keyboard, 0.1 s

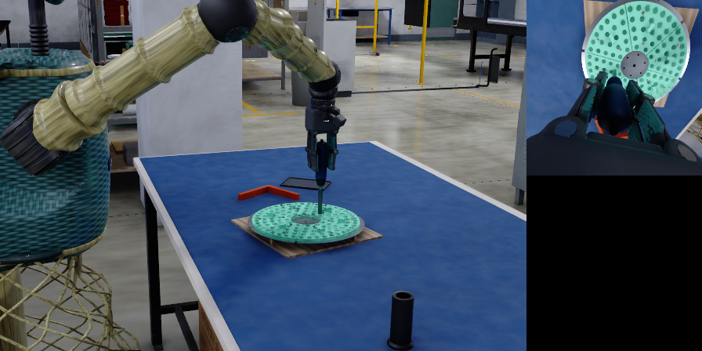R 156 470 1776, 0 100 1, -96 0 -28, 34. Base. Camera 646, 0 27 96, 100 0 0

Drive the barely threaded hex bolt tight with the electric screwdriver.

> r2 x10
